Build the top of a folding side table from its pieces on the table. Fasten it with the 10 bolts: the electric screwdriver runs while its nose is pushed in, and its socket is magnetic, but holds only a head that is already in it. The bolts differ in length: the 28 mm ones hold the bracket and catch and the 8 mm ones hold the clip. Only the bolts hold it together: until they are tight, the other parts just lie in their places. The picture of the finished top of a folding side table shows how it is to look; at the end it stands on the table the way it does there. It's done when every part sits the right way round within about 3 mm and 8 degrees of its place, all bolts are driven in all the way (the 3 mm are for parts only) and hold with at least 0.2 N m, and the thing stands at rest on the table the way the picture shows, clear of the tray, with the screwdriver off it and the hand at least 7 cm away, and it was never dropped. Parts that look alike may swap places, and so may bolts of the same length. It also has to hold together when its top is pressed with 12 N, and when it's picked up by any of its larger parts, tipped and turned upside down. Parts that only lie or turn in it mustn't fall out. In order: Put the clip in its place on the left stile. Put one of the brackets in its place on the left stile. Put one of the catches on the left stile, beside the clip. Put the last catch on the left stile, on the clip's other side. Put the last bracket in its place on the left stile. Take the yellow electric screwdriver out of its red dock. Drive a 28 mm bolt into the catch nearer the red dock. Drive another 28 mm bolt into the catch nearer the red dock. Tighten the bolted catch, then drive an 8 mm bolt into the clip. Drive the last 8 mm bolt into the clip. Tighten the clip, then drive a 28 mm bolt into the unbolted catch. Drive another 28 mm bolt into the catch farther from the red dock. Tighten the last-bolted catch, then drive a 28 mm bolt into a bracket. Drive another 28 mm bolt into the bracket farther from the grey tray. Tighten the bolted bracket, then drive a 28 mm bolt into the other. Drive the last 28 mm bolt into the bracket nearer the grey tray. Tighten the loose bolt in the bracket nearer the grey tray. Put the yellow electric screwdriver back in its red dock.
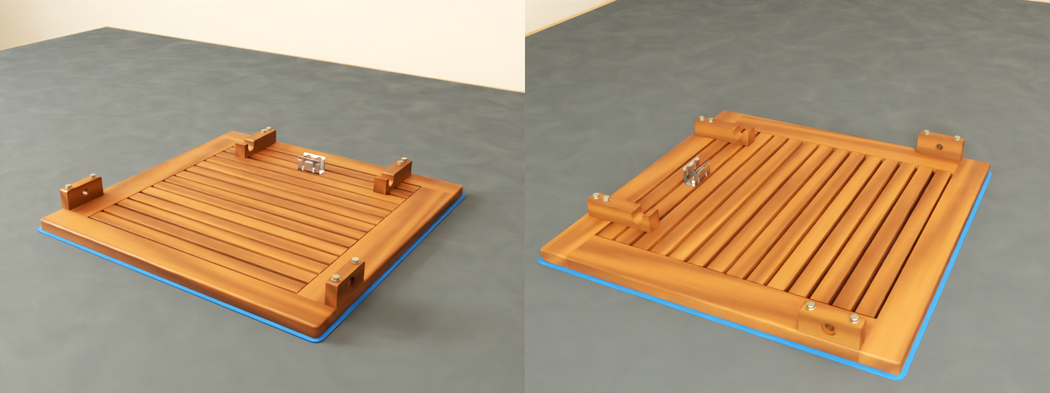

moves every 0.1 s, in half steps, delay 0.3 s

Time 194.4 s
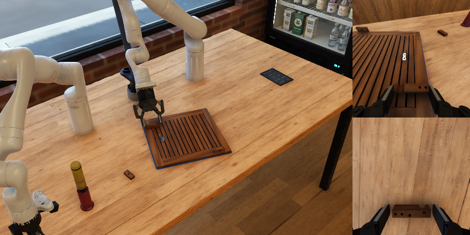C537 R380747419499600500571500430080e377618481 L464743564519570431403500474065e442610635

R500500500500500500460
R500500500500500500460
R499504502501500498490
R500502500500500500490
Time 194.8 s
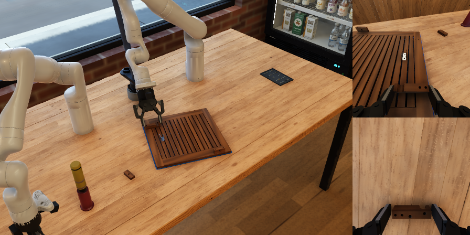C537 R380747419499600500571500430067e377618481 L464743564519570431403500474065e442610635

R499502502500500500490
hold
hold
hold
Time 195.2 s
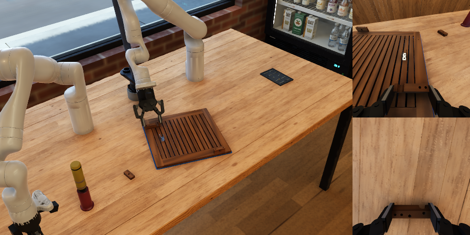C537 R380747419500600500571500430065e377618481 L464743564519570431403500474065e442610635

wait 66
L501506503503500499516
hold
hold
L500502500
R500500500
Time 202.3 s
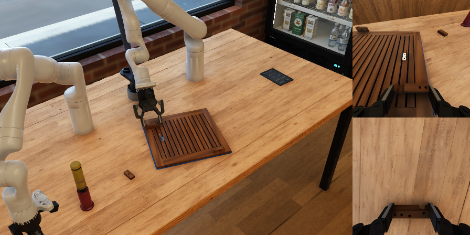C537 R379747419499600500571500430065e377618481 L464743564519570431403501474065e442610635

R500494500 L500494500
R500486500 L500488500
R501468498 L500474500
R502454496500500500500 L501464498
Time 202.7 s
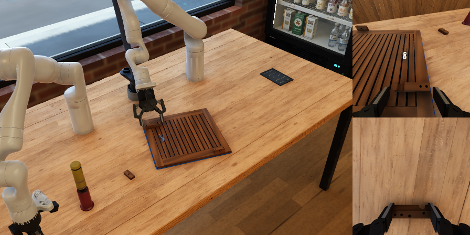C537 R379747419499600500571500430065e377618481 L464744564519571432403501474081e442610635

R510444498504500497500 L503452493498500504500
R522438504509498495500 L507446490497500507503
R540432508512498493500 L509436482493500514500
R559434515516498490500 L512434475491498523495
